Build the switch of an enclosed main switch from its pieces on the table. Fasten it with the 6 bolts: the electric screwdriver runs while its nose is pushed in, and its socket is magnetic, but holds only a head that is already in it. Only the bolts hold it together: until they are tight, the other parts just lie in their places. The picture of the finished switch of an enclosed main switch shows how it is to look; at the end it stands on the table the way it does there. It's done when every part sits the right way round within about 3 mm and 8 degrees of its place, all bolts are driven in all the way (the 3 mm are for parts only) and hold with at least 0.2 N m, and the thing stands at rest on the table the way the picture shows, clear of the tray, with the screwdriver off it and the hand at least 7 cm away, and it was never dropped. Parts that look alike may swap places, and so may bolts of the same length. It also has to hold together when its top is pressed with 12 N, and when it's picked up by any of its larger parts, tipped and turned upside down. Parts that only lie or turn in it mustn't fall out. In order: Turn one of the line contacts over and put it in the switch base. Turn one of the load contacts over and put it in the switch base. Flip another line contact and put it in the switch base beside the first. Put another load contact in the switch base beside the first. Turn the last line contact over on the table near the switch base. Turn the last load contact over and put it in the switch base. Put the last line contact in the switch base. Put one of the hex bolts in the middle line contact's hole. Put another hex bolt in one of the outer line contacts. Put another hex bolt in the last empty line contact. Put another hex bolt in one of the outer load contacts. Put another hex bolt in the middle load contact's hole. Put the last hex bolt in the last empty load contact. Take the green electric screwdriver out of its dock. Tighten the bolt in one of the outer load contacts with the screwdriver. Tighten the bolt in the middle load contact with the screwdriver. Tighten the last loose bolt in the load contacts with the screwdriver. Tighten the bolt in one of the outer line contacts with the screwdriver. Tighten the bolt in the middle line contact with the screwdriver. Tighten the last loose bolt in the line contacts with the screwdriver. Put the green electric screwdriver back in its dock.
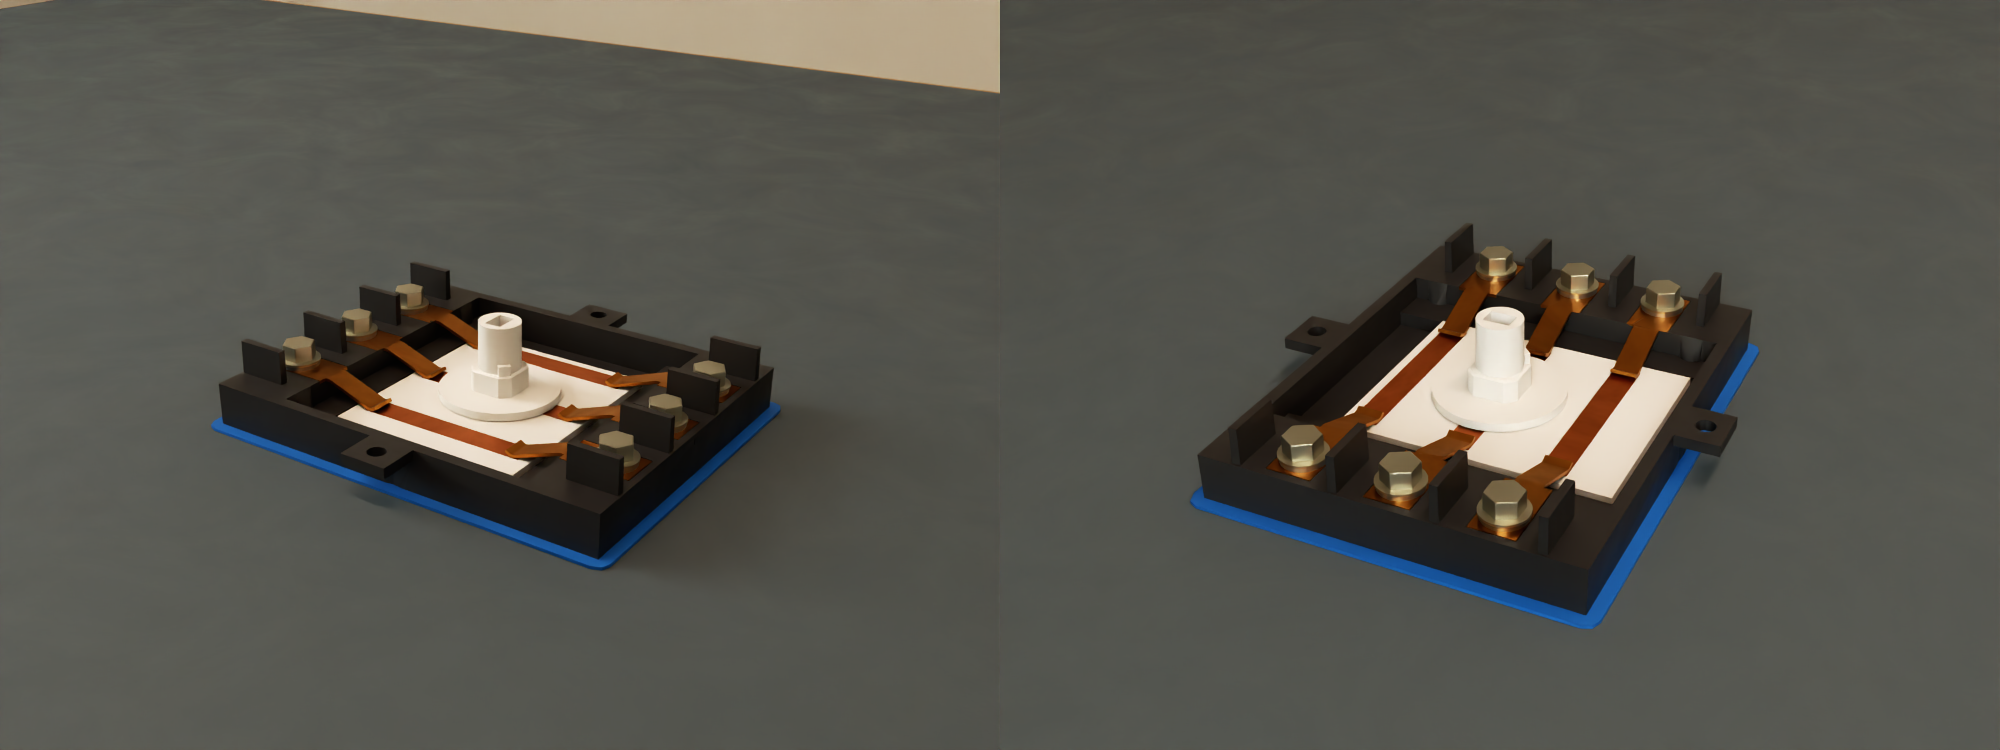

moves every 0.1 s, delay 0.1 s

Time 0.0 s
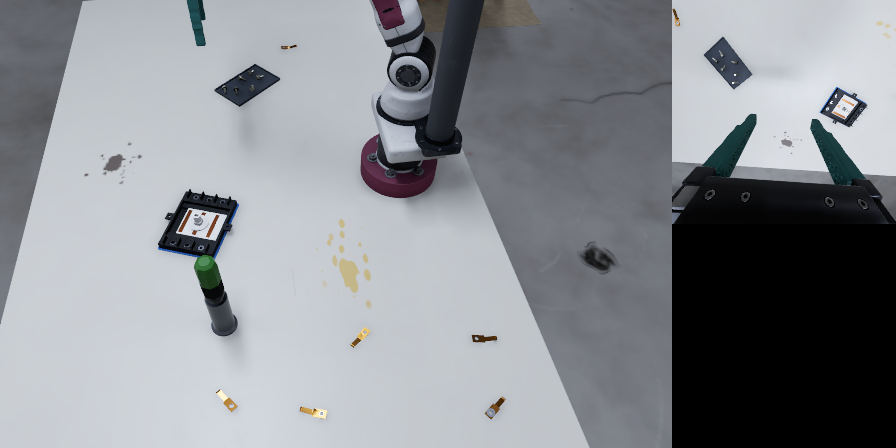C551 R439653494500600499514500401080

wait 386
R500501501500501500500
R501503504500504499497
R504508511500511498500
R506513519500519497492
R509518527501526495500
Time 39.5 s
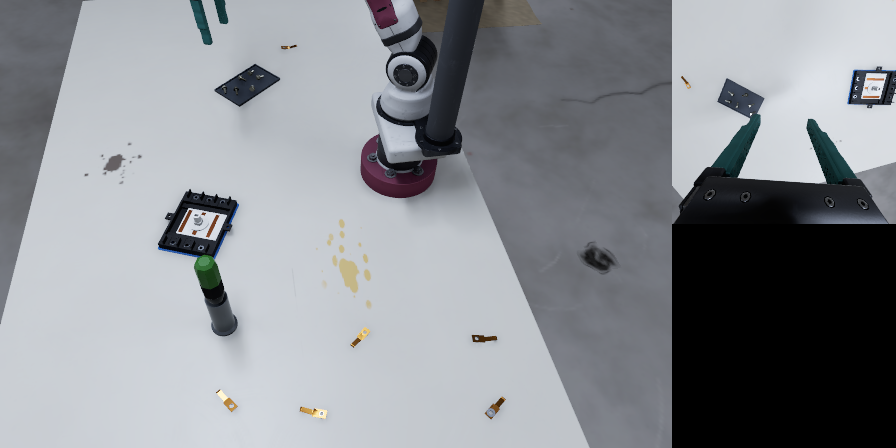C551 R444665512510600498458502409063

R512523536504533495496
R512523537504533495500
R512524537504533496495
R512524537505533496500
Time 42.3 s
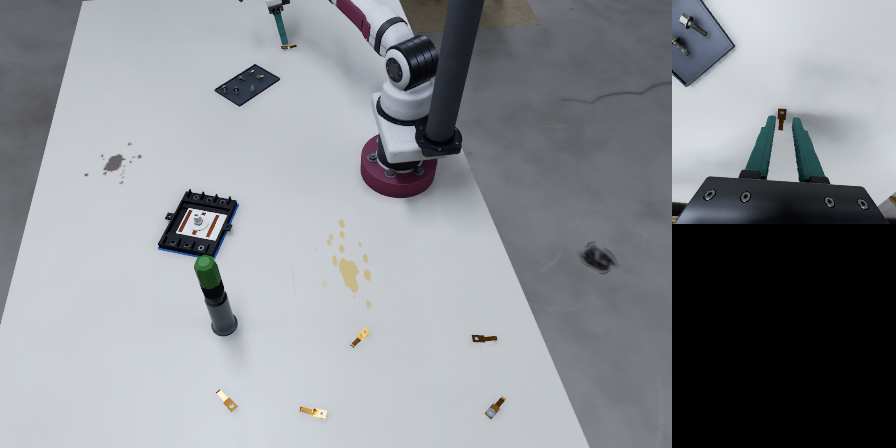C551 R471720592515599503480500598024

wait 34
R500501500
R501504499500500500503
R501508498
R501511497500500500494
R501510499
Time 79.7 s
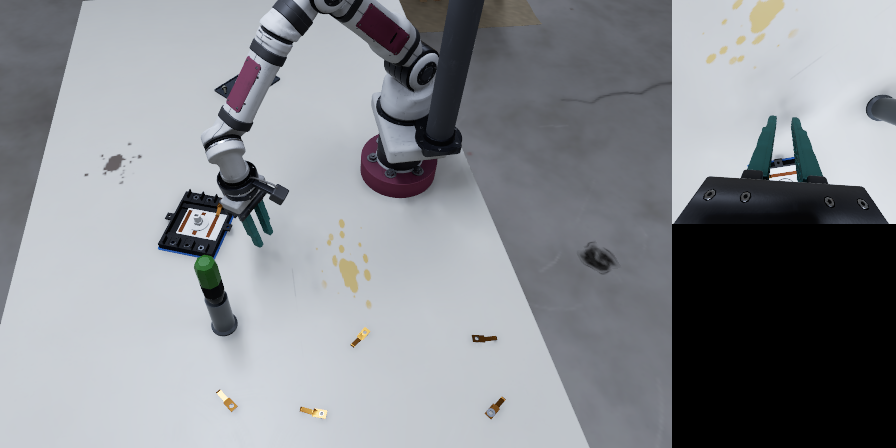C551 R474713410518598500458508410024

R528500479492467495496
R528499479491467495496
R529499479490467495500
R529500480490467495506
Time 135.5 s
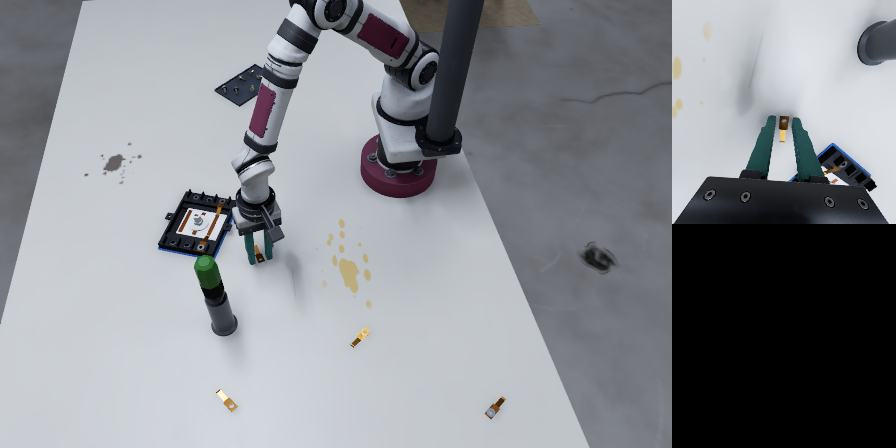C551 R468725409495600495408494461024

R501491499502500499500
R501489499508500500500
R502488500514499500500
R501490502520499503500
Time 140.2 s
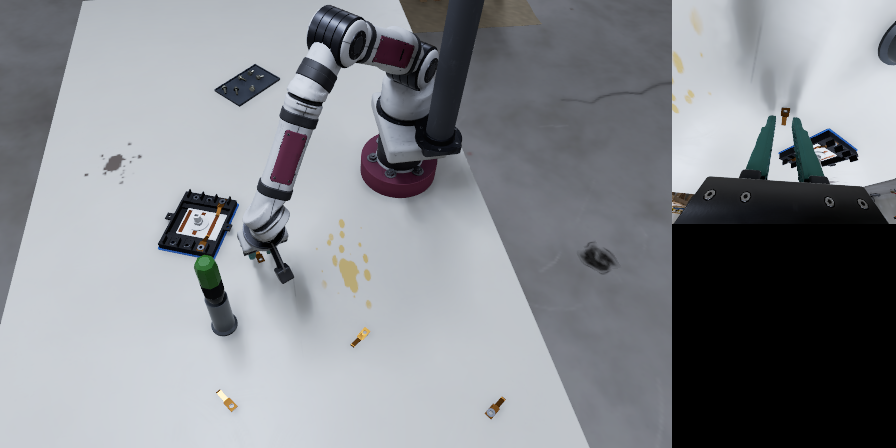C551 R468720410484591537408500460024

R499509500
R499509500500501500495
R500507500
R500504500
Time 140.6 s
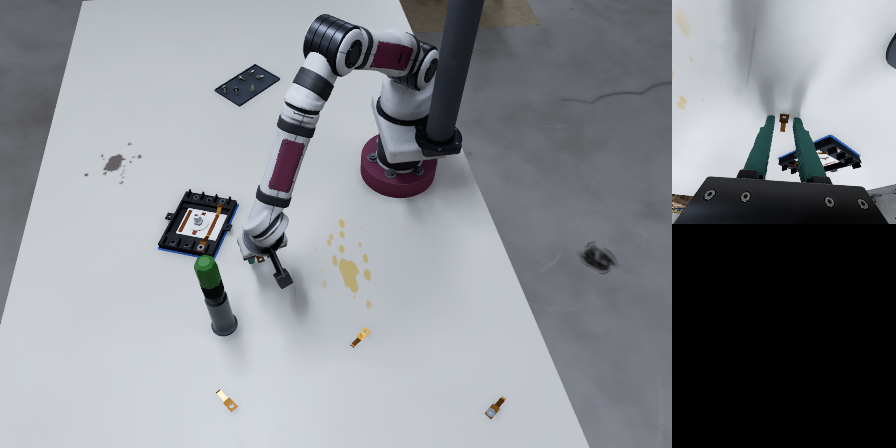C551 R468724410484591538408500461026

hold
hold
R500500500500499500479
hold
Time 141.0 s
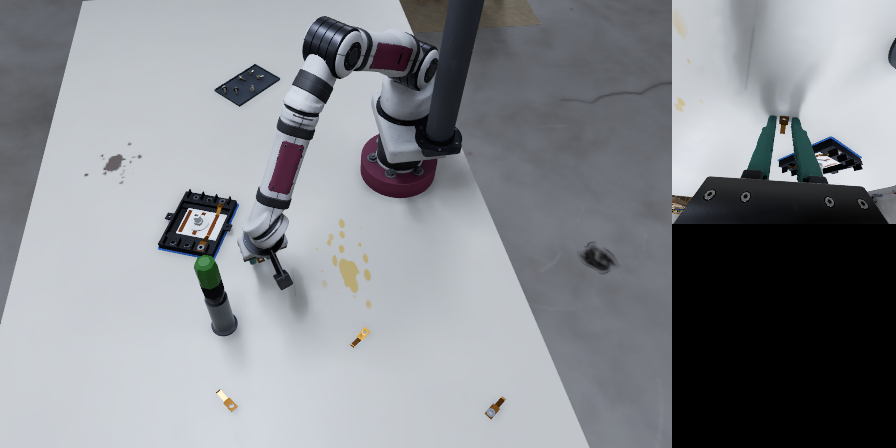C551 R468724410484591538408500460013

hold
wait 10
R500498500
R500495500
R500490500500499500500
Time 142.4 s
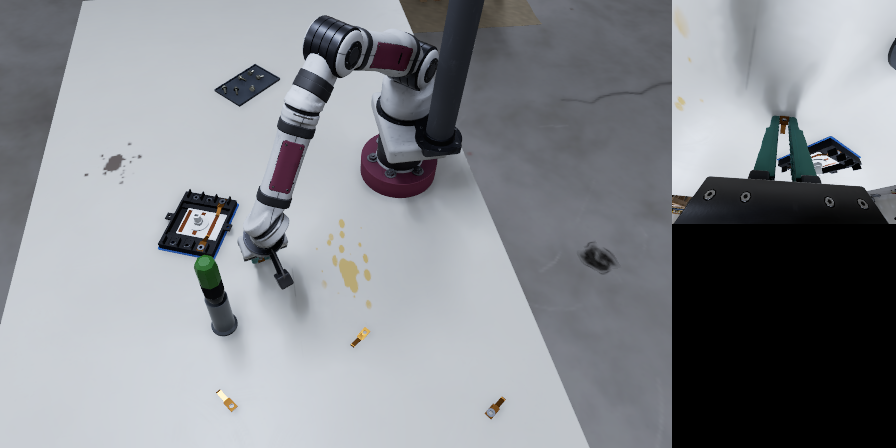C551 R468724410484591538408500460013

R500486500502495499500
R501486500506488496500
R502489500509481493500
R503492500511476492500
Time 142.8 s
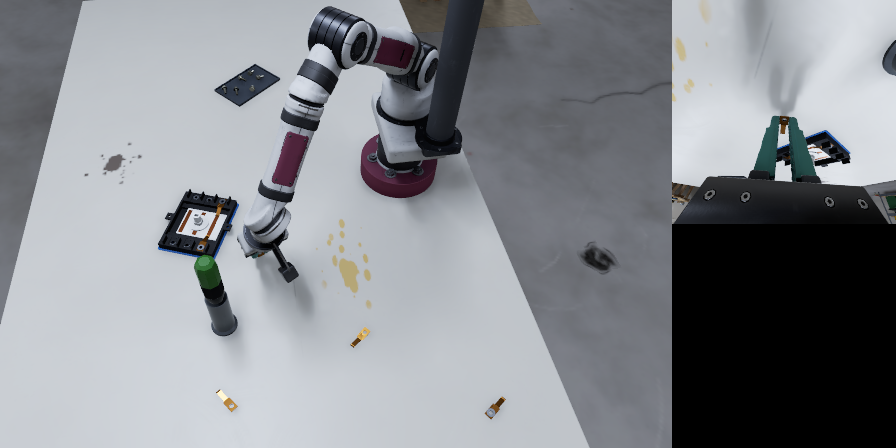C551 R468718410482589541417508445013

R504494501513473491500
R503495501514473490500
R503495501514473489500
R503496501515474488500
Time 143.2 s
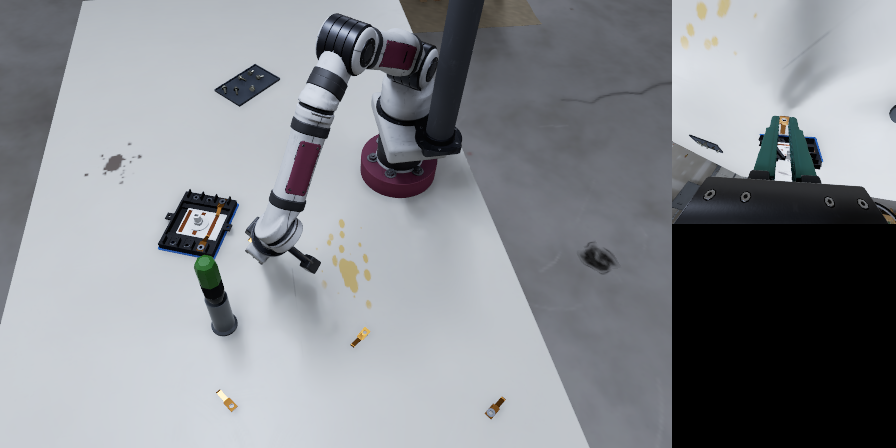C551 R469716410476584549447531421013

R504496500516474488500
R503496501516475488500
R503497501516475488500
R503497501517475487500
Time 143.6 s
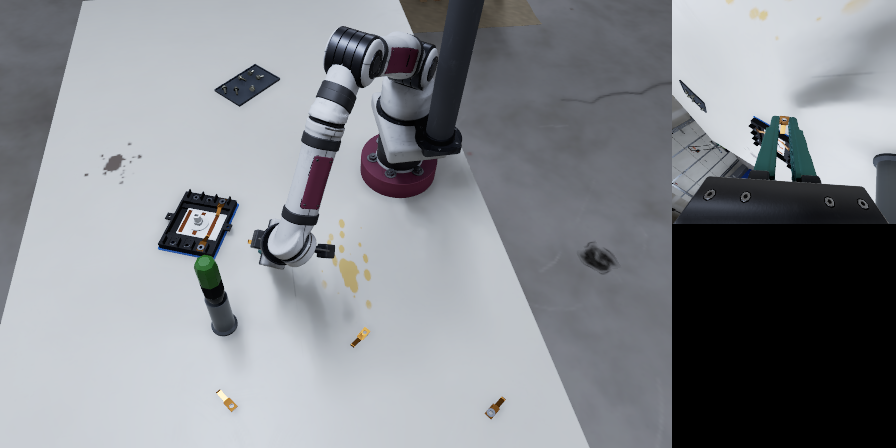C551 R471714410470576558487557419013

R503497500518476487500
R503498501518477486500
R503498501518478486500
R503498501519479486500
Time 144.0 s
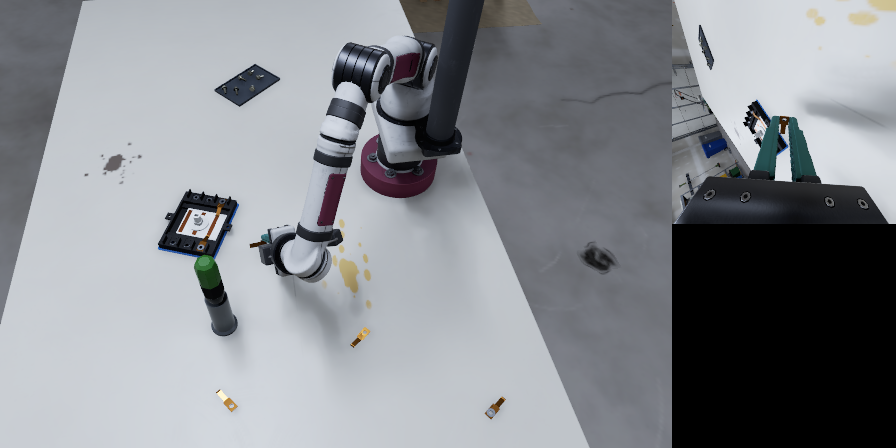C551 R472713410463567565527574438013

R503498501520479485500
R503499501521480485500
R503499500521480485500
R503499501521481485500
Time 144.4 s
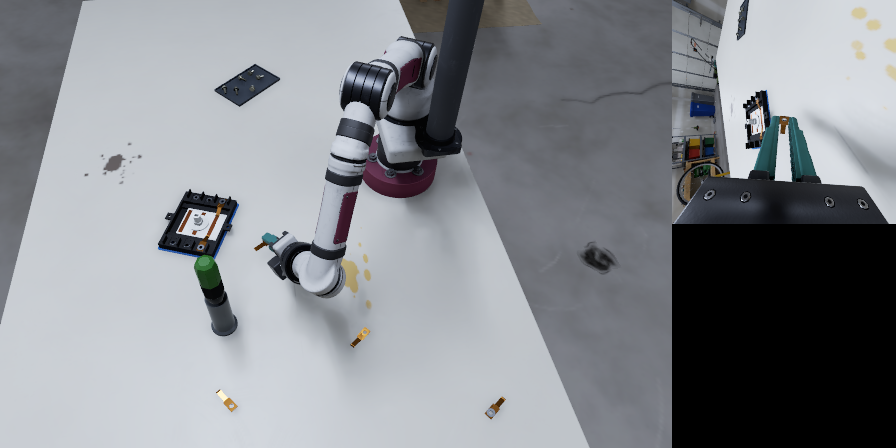C551 R473713410456555571558578475013

R503499501522482484500
R503500501523483484500
R503500501523484484500
R503500501523485484500
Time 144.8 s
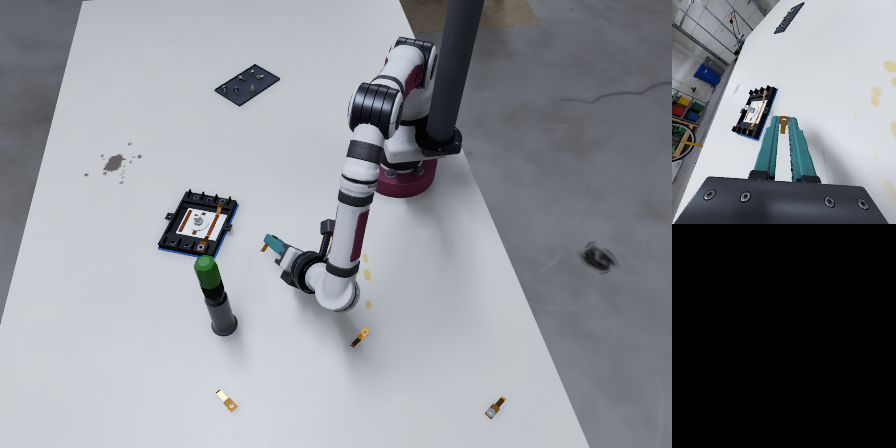C551 R475713411449543575576563516013

R504501501524486483500
R504502501524487483500
R503502501524488483500
R503503500524490484500
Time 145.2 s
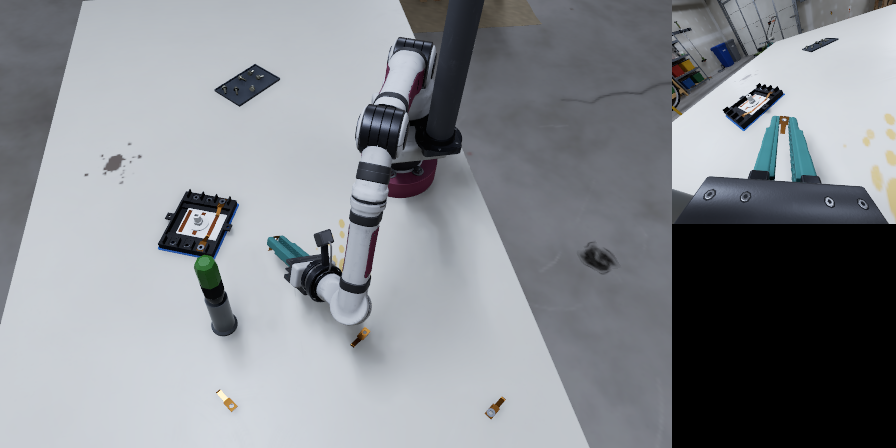C551 R476713412444531577582535546013

R503505500523491485500
R502507501517493488500
R502509500511496492500
R501507500
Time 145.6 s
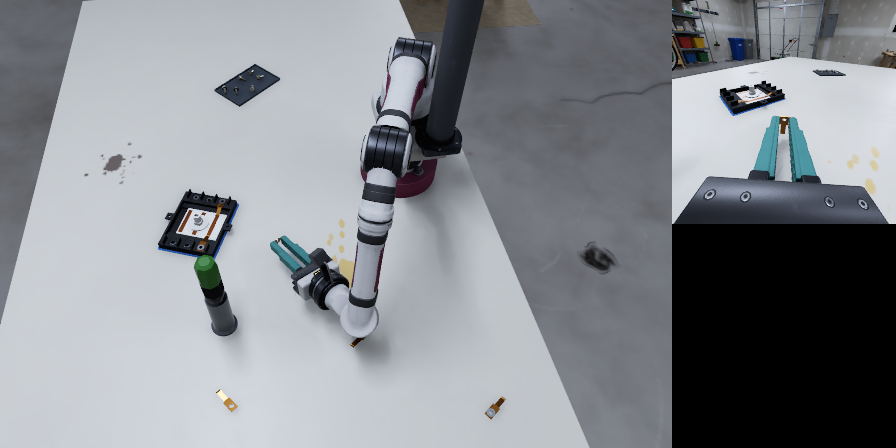C551 R478716412440520577579503561013

R500504500
R500502500
hold
R500500500
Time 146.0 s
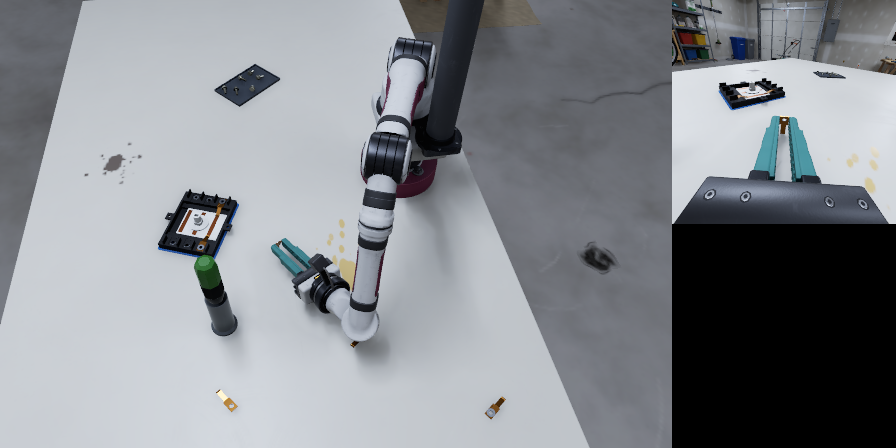C551 R478717412440519577579500562013

hold
R500500500500500500507
R500501500
R500502500
R500502500
R500502500
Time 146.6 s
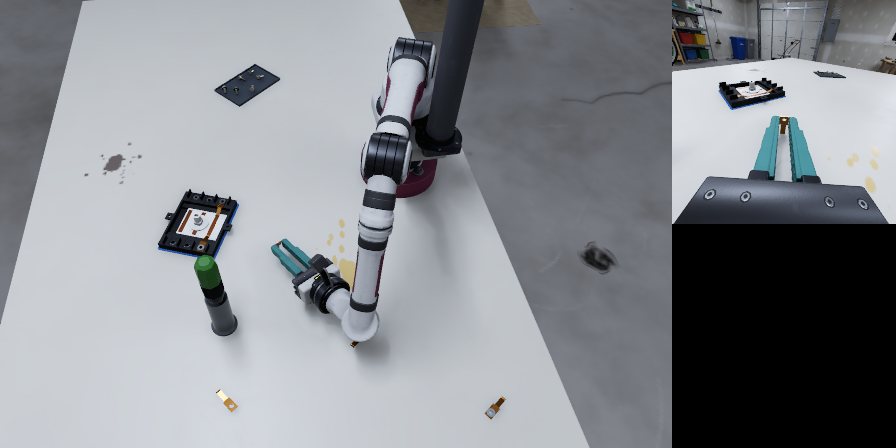C551 R478718412440519577579500562013

R501502499
R502503497
R503504497499500498500
R503504497497500497500
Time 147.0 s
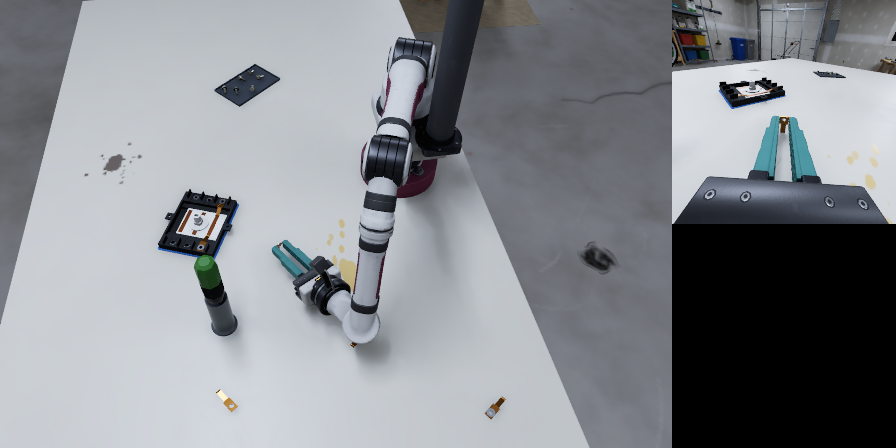C551 R478718411440519577579500562014

R503504497494500495507
R503504496492500493500
R503503496489500491500
R503503496486500489500
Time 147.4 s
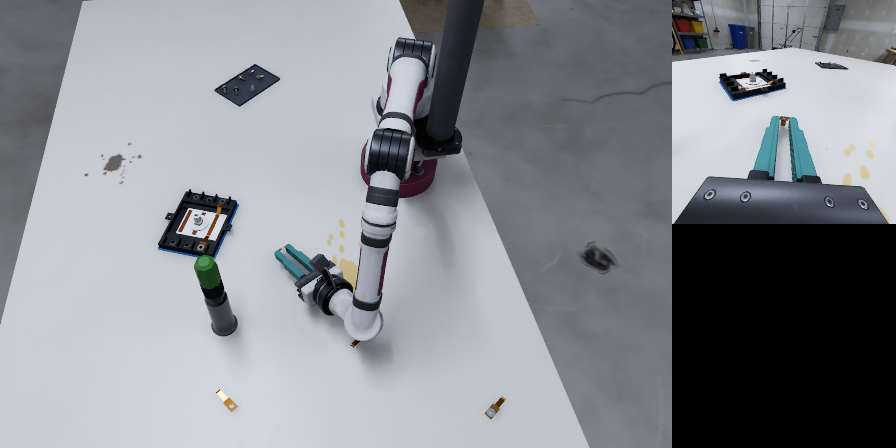C551 R480720409441531575579500562014

R503503496484500487500
R503503496483501487500
R503503496484501487500
R503503496484500487500
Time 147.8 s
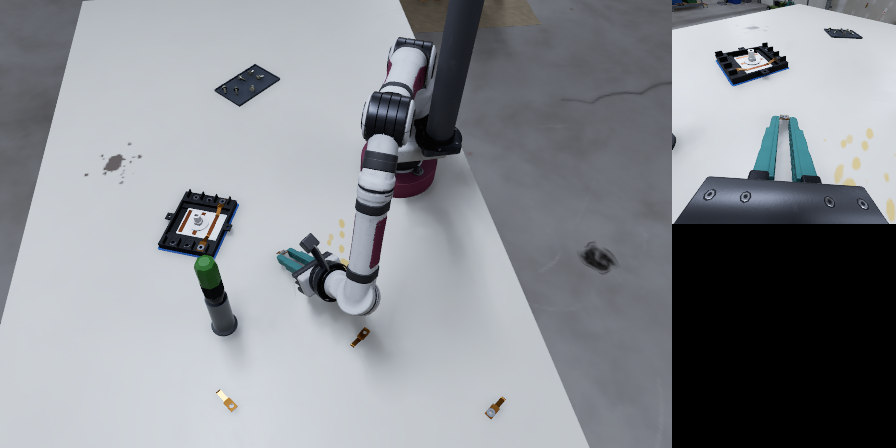C551 R481721408449557564579501561014

R503504496484500487500
R502504496484500486500
R502503497483500486500
R502503498483500487500
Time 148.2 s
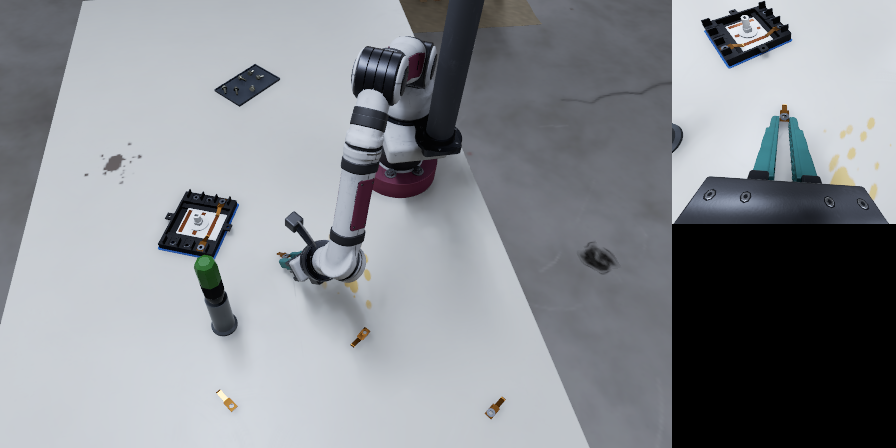C551 R483723406461577550579500562014

R502504498484500487500
R502505498485500487500
R501505498484500487500
R501504498484500487500
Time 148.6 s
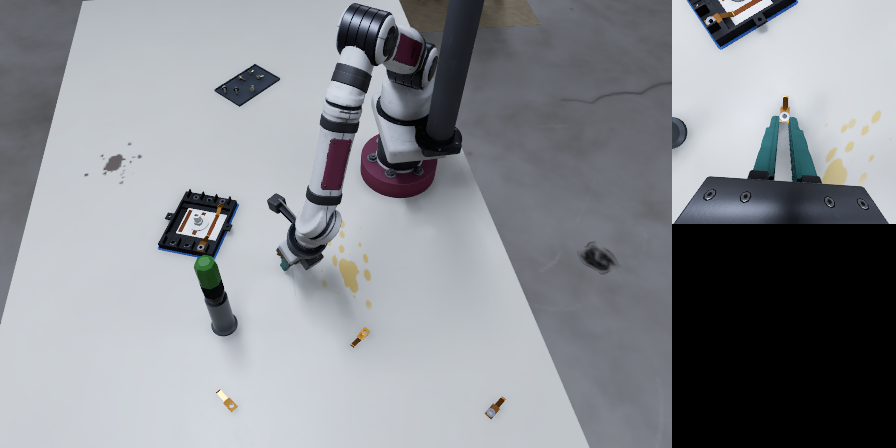C551 R484724404477593529579500562014

R501503499485500487500
R501502499486500488500
R500502499488500491500
R500502499492500494500
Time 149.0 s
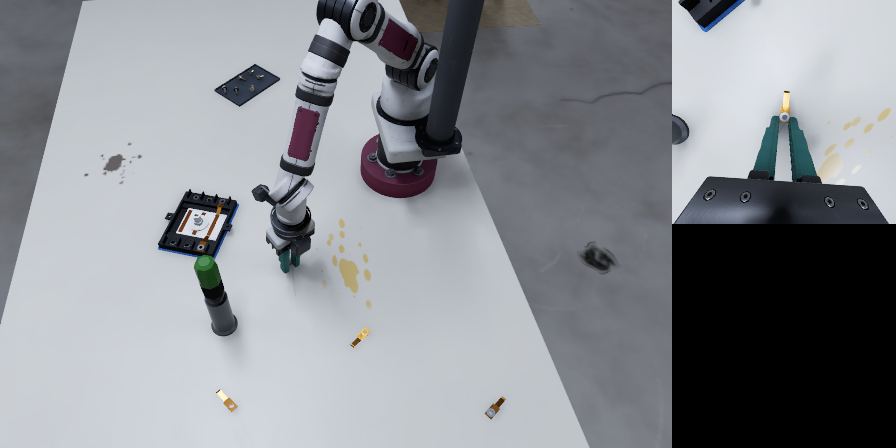C551 R484725403496600505579500561014

R500501500496500497500
R500500500499500499514
R500500500500500500511
hold
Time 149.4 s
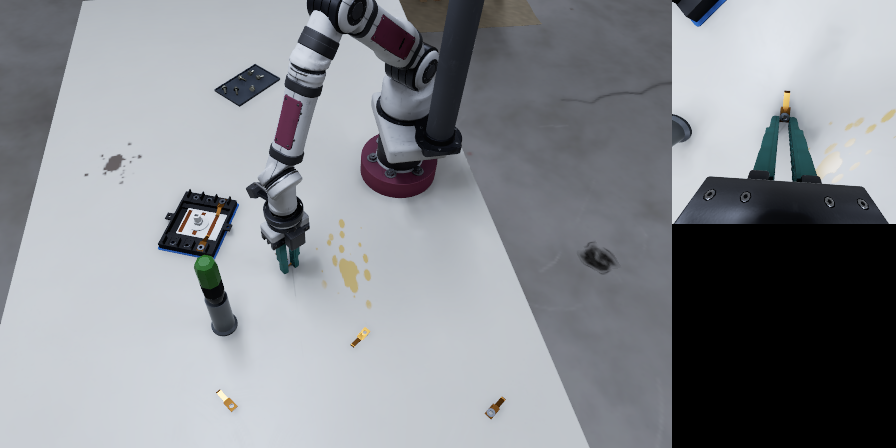C551 R484725403500600500579501561018

hold
hold
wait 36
R499500501
R497499504500500500503
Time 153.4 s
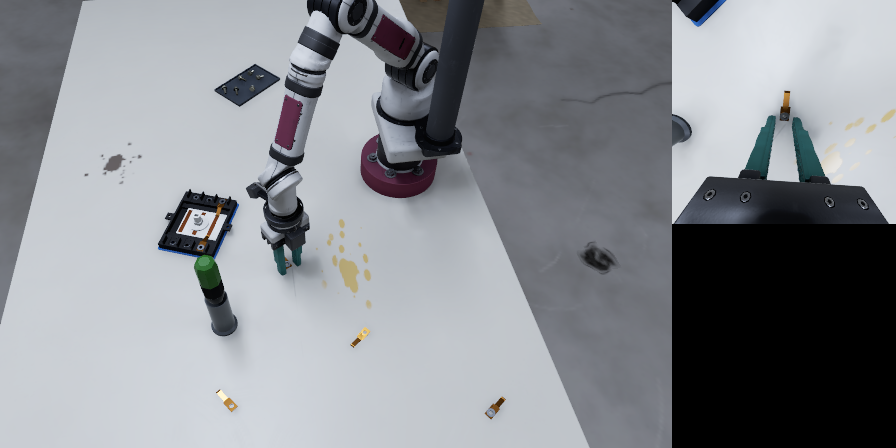C551 R484726403499600500579501561024

R494498508
R492497511500501500495
R491498512
R491499512500500500488
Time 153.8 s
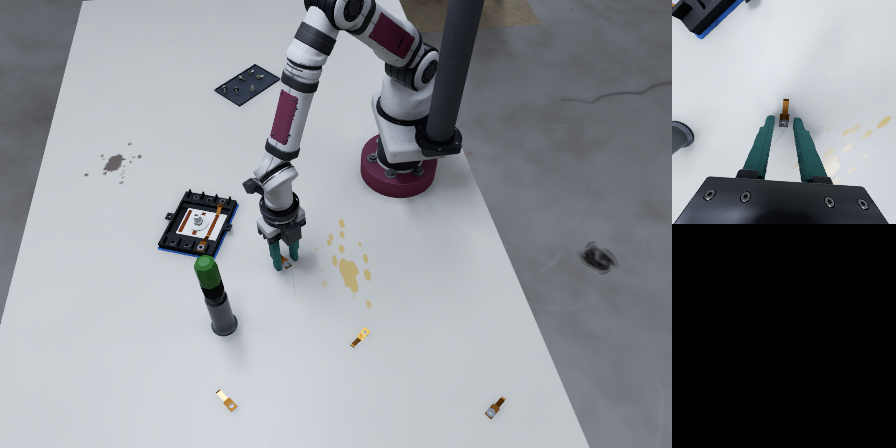C551 R482725406499600499579501561027

R493502509
R496503505
R498502502
R499501501
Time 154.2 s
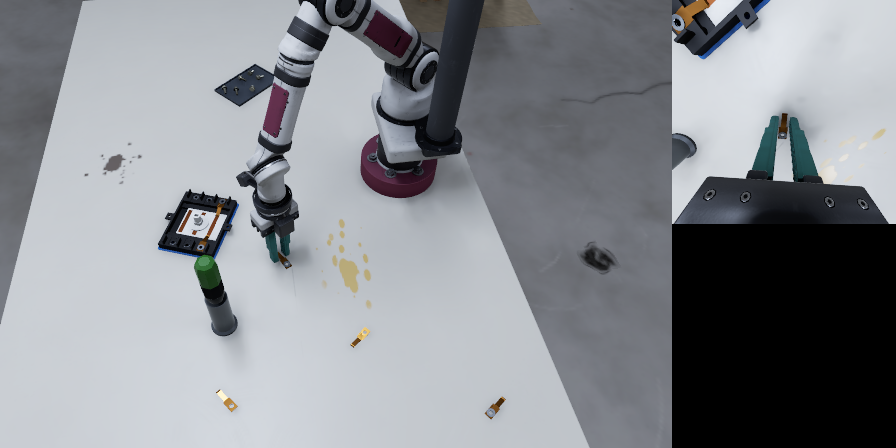C551 R479725410500600499579501561015

hold
hold
R500500500500500500485
hold
hold
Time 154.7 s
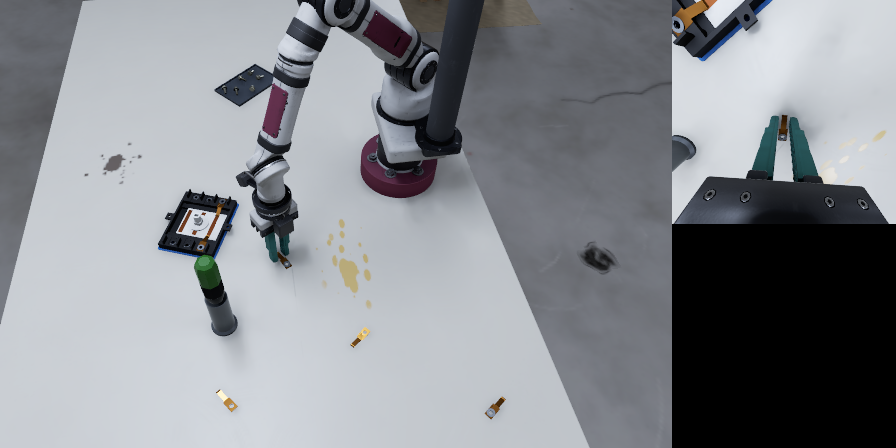C551 R478726410499600499579501561010

hold
hold
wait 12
R500499500
R500498499
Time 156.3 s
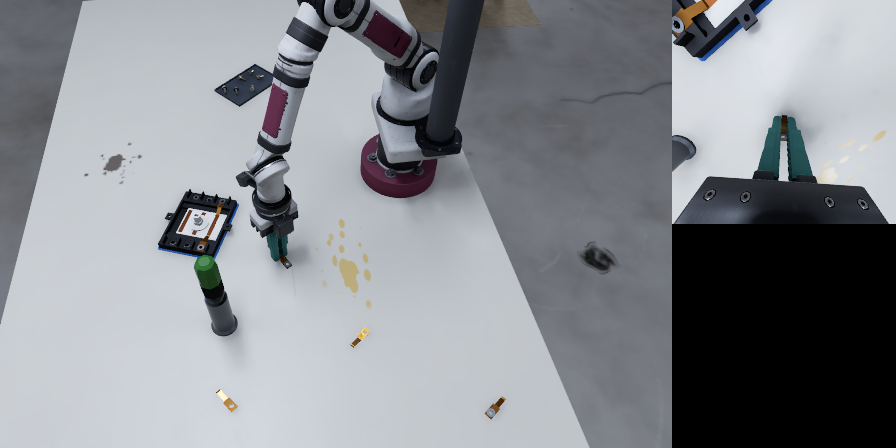C551 R478725410499600499579501561008

R500493500500502500500
R499488501500505500500
R496486503501512500500
R493486505501520500500
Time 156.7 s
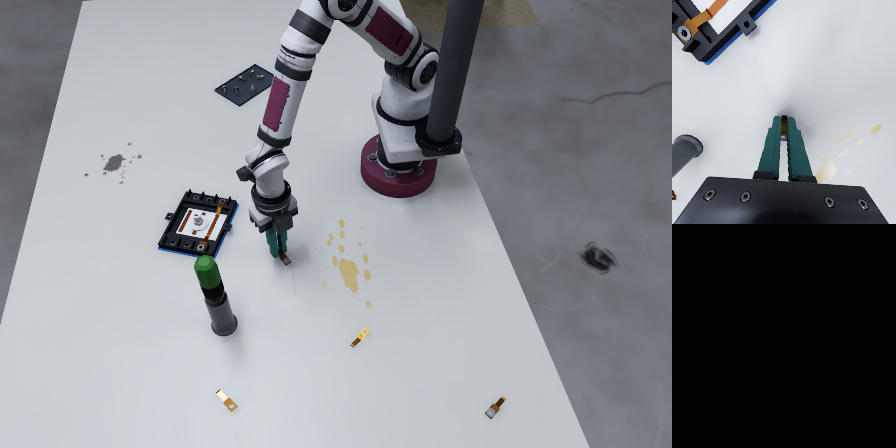C551 R478721411499600500584501554008

R491488506500527500500
R489490507500531500500
R488492508501532500500
R488492508501532500500
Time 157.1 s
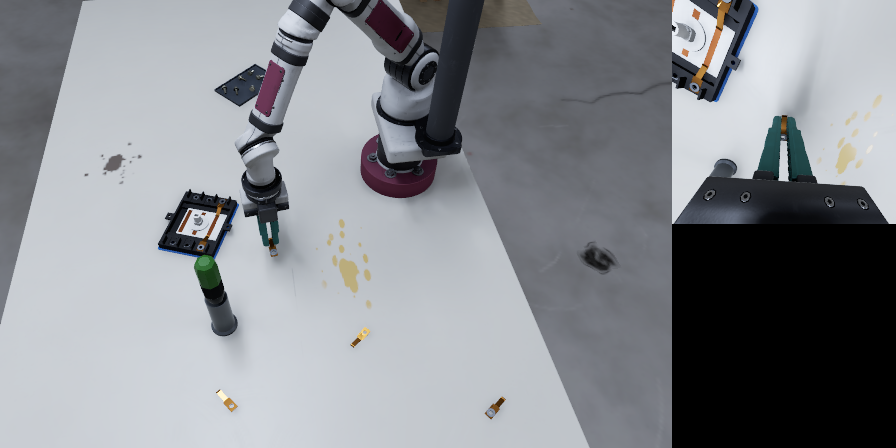C551 R473717413500600500599500513008

R488493508501533500500
R489493507501533501500
R489494507501533501500
R488494508501533500500
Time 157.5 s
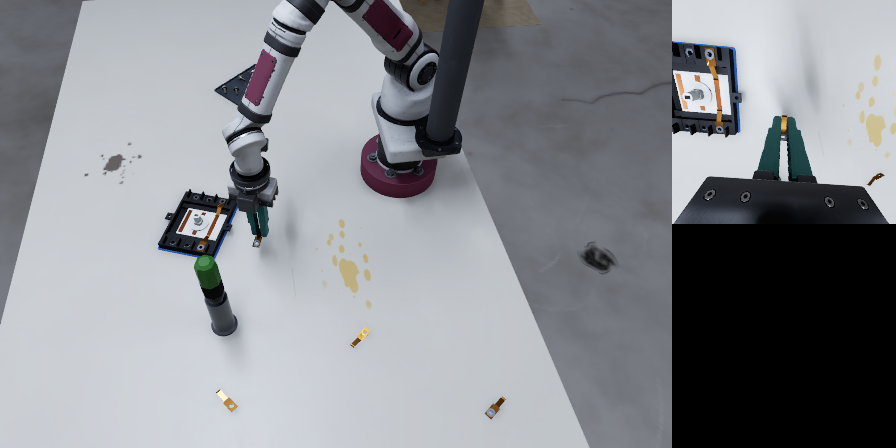C551 R468713416500600501593501465008

R488495508501533500500
R489496508502532500500
R489497508502532501500
R489497508501533501500
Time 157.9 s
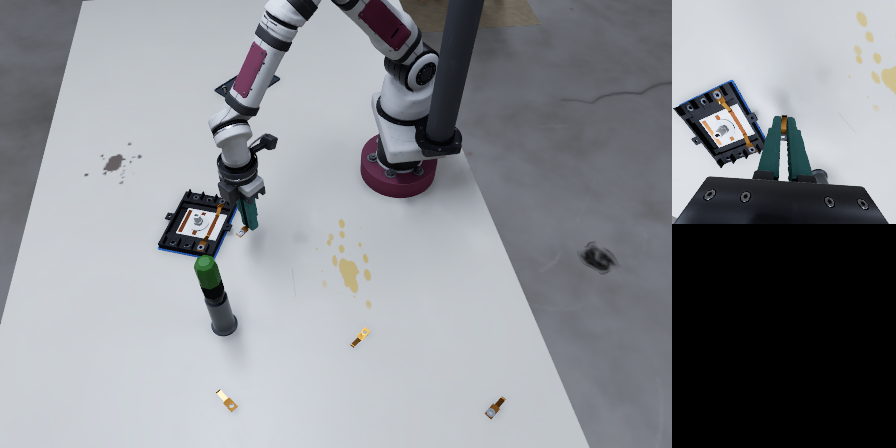C551 R462712420501600503566501425008

R488496507501533501500
R488497508502533501500
R489498508502533501500
R489498507502533501500
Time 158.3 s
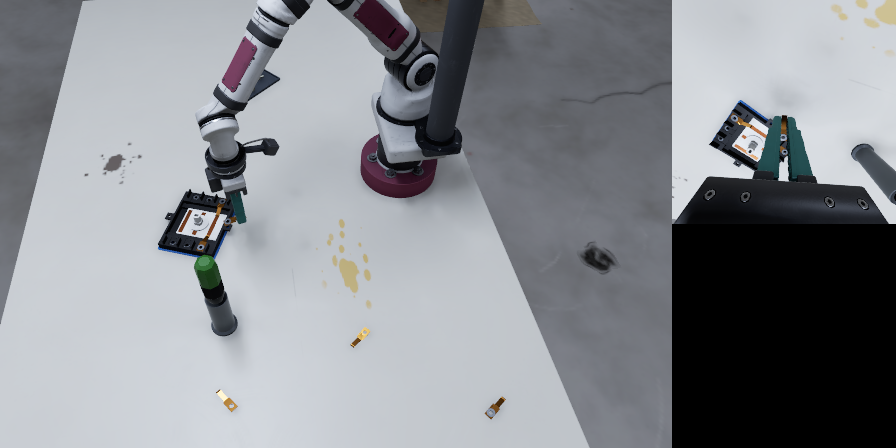C551 R457710424502600504522503403008

R488498507502532501500
R488499508502532501500
R488500508502533501500
R488500508502533501500
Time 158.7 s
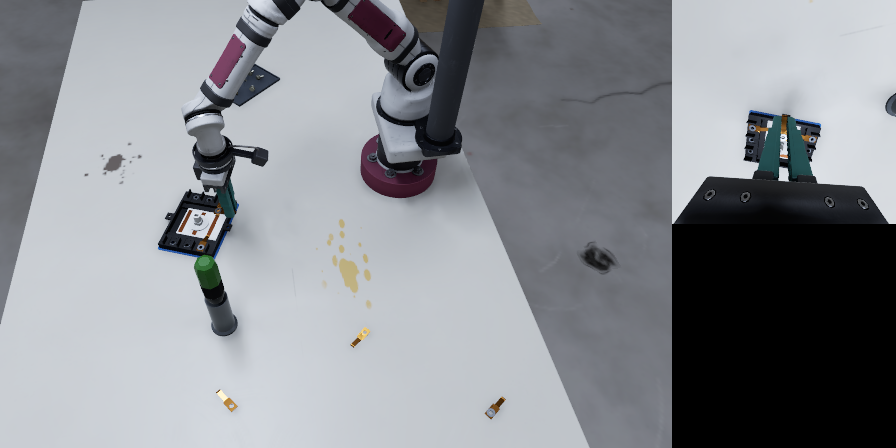C551 R452710427504600505474506404008

R488501508502533502500
R488501508503532502500
R488501508503533502500
R488501508503533502500
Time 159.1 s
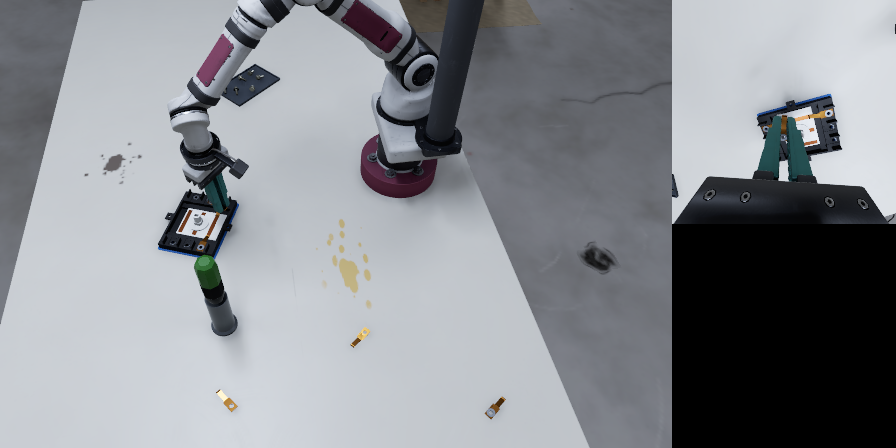C551 R447710431505600507431509428008

R489502508503532502500
R489503508503532502500
R488503508503533502500
R488504508503533502500
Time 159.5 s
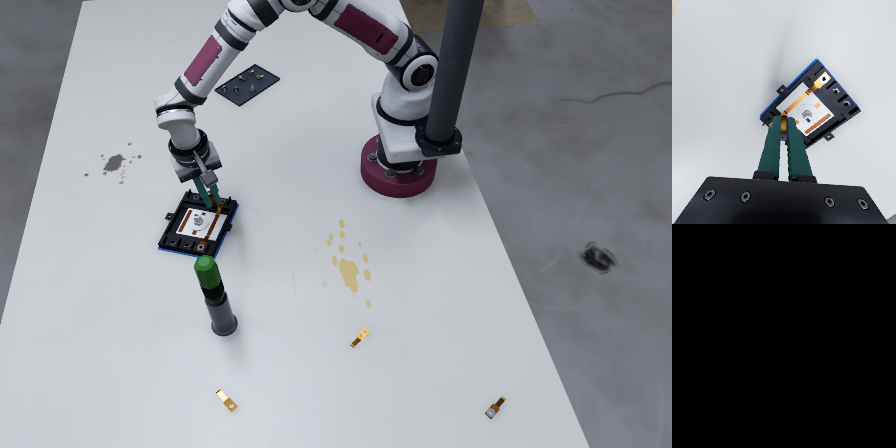C551 R442711435508599508405510469008

R489505508504532502500
R489507508504531502500
R491510506503526502500
R493514504503520502500
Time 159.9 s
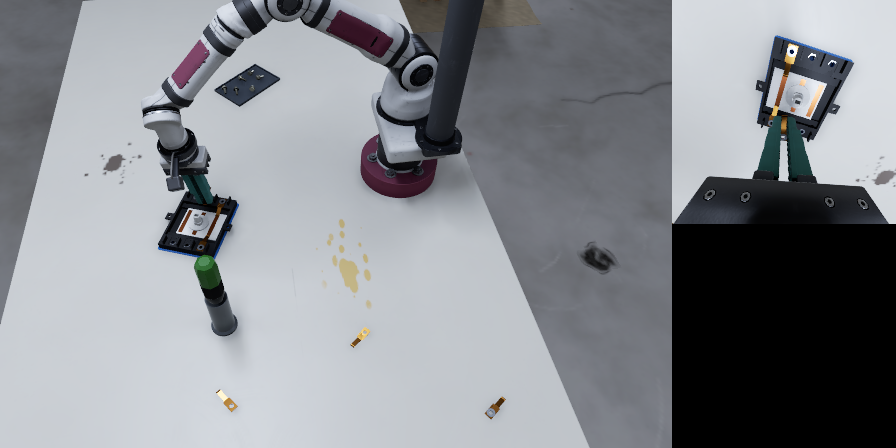C551 R438714438510599509401509513008

R496515502502512502500
R498515501501505501500
R499510501
R499505500
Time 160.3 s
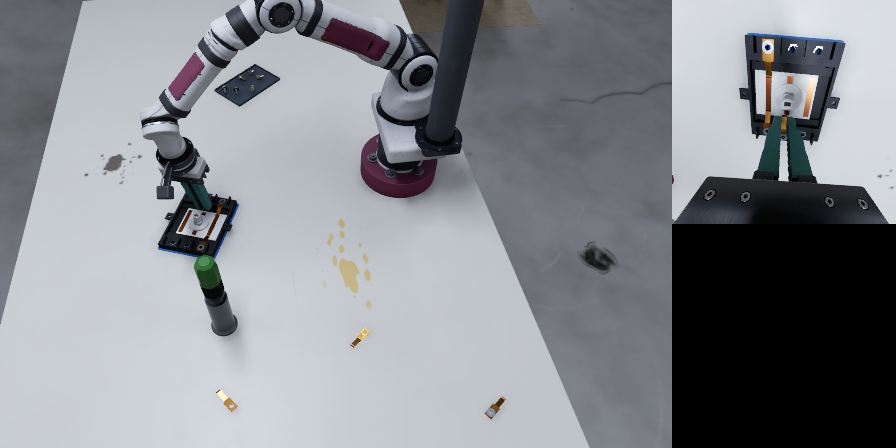C551 R437720439510599510403507525008

hold
hold
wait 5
R500500500500501500500
hold
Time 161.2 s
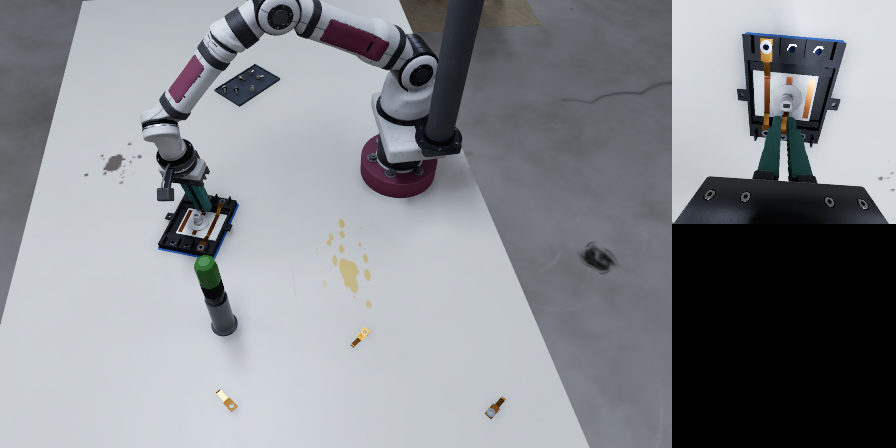C551 R437721439510599510403507524008

hold
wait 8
R500501500
R500503501
R500504501
